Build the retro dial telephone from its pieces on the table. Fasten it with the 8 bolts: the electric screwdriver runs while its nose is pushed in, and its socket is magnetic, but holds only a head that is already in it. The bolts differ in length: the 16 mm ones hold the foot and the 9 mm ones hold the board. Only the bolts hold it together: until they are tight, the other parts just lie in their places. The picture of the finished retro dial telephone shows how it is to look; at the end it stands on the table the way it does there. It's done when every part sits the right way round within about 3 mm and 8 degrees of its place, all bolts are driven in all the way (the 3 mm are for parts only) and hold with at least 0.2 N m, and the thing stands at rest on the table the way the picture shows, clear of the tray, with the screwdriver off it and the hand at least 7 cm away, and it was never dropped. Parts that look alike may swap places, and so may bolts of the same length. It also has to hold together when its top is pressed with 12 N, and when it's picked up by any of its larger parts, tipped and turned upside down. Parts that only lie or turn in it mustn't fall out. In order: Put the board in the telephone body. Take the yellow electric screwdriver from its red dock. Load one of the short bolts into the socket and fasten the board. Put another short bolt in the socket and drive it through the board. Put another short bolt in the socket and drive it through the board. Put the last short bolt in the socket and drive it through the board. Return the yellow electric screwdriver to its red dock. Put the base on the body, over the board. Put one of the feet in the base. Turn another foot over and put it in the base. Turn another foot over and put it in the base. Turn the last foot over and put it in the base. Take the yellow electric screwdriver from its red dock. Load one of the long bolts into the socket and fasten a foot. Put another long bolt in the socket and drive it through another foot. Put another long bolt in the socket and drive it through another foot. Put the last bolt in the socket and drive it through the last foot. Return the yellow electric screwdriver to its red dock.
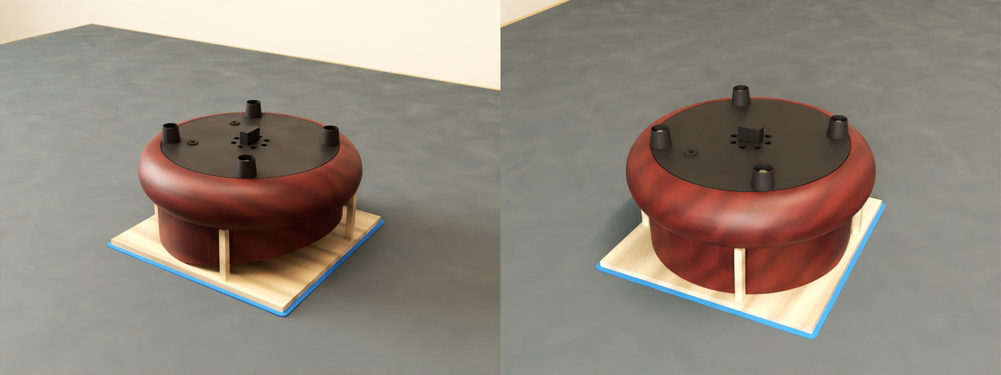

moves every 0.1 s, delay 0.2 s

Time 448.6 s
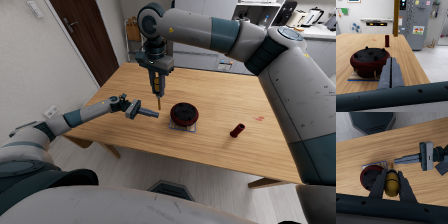C550 R491590349499600500414500552029e573535330 L490634351597515482483491402002e369606300

L504498497
hold
hold
hold
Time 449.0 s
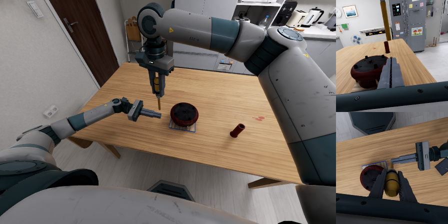C550 R491590349500600500414500552029e573535330 L492633350598511481481500402002e371609299

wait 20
R501500499
R501504499
R502510499
R503518499501500500500
R504523499
